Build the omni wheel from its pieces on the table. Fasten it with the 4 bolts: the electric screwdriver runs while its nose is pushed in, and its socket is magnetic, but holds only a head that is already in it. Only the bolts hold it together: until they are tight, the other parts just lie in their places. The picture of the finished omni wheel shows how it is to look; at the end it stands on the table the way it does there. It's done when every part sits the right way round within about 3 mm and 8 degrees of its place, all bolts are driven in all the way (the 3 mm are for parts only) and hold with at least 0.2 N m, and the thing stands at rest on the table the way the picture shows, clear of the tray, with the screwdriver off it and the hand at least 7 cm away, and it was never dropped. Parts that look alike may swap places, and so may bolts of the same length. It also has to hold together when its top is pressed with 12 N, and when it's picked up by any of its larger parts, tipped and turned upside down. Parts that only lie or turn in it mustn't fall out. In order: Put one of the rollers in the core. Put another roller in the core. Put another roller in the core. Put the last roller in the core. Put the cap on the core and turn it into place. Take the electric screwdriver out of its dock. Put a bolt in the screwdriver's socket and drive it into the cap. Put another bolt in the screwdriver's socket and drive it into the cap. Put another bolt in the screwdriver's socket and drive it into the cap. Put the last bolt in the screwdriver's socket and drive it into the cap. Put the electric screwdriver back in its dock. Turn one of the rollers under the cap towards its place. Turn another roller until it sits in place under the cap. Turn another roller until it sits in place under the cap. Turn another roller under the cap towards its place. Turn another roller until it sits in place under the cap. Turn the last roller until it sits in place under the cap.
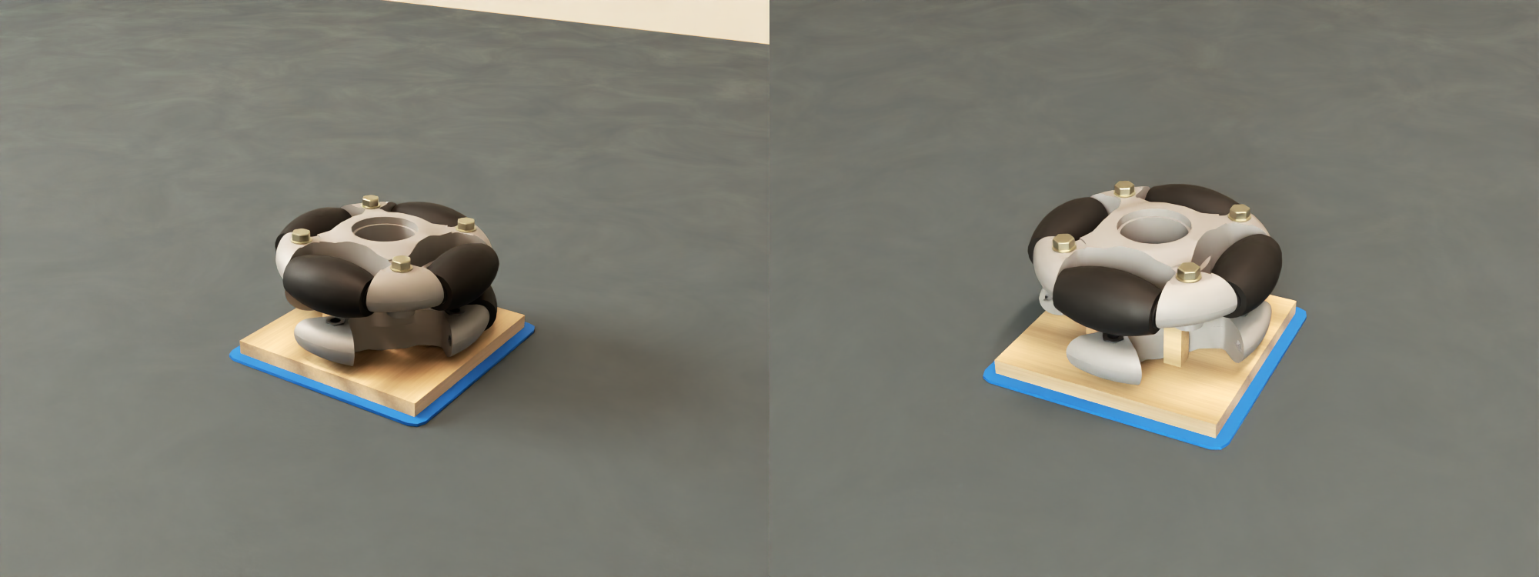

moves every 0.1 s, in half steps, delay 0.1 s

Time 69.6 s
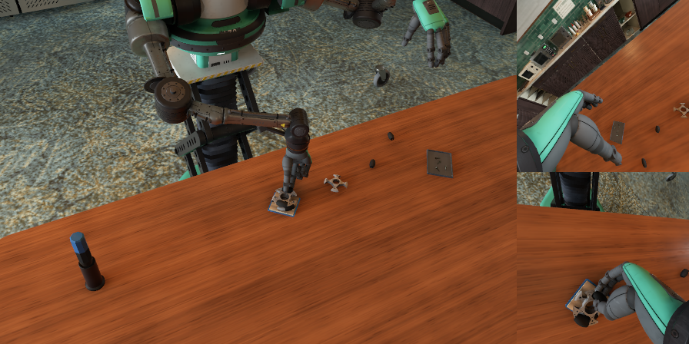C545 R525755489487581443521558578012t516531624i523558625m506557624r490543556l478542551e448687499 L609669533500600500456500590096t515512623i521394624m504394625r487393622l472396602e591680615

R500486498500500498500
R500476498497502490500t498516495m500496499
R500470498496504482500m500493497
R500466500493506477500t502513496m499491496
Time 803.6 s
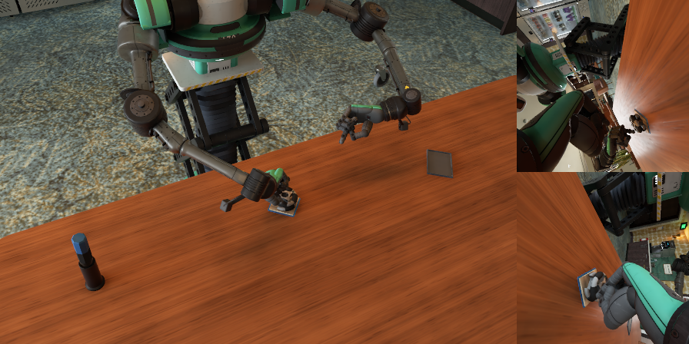C545 R519751473554584507481505598000t521544580i518546624m506543574r490540566l478538560e432687486 L564729512438540433571493430000t521456581i517453624m507456574r490460566l477461560e589683602

R500492500i499502501
R500490498
R500490498
R502480502
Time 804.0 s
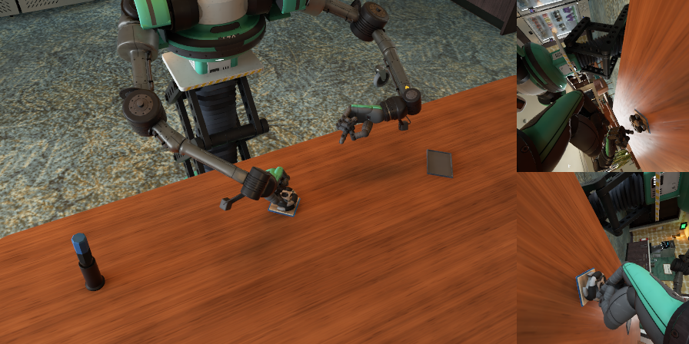C545 R519749472554584506481505598000t521544580i517547624m506543574r490540566l478538560e432687485 L564729512438540433571493430000t521456581i517453624m507456574r490460566l477461560e589683602

R504466503
R519464520502500488500
R538474543504500469500
R552488562505500459500
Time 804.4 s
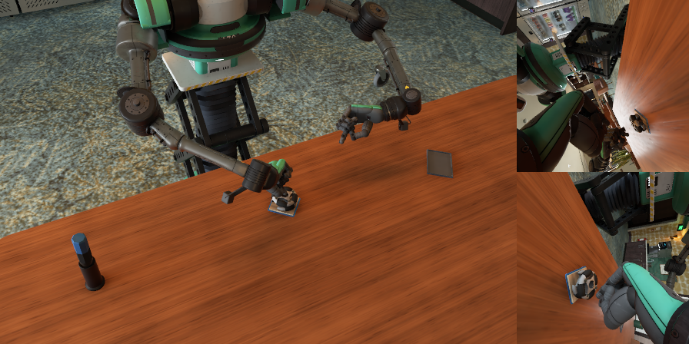C545 R524742477562578508481505598000t521544580i517547624m506543574r490540566l478538560e429687485 L564729512438540433571493430000t521456581i517453624m507456574r490460566l477461560e589683602

R561494569506500455500
R564500572506500453500
R564502572506500453500
R556506559505500459500
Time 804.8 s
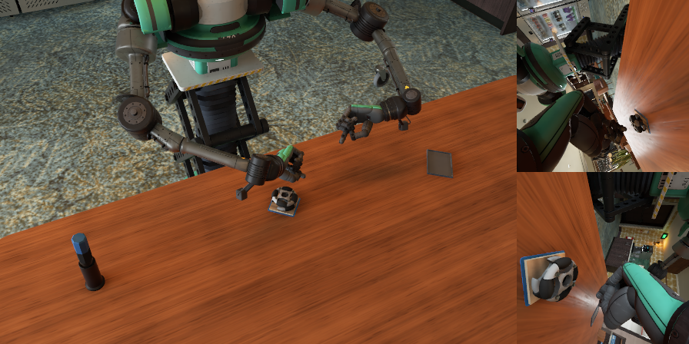C545 R538741492584554510483507598000t521544580i517547624m506543574r490540566l478538560e428697491 L564729512438540433571493430000t521456581i517453624m507456574r490460566l477461560e589683602

R546516542504500469500
R536528528502500484500
R528536516501500494500
R522536511500500498500
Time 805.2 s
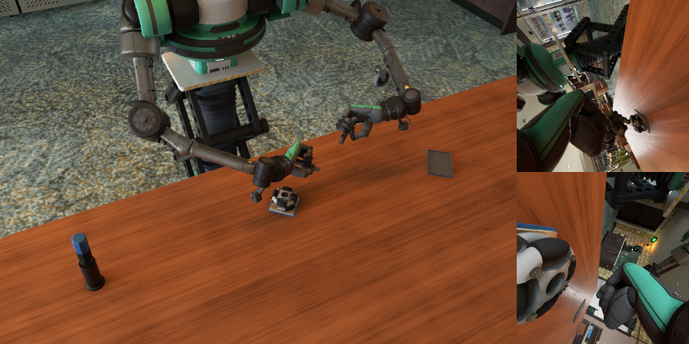C545 R546746498591541512484507598000t521544580i517547624m506543574r490540566l478538560e433703496 L564729512438540433571493430000t521456581i517453624m507456574r490460566l477461560e589683602

R518534512
R513524508
hold
hold
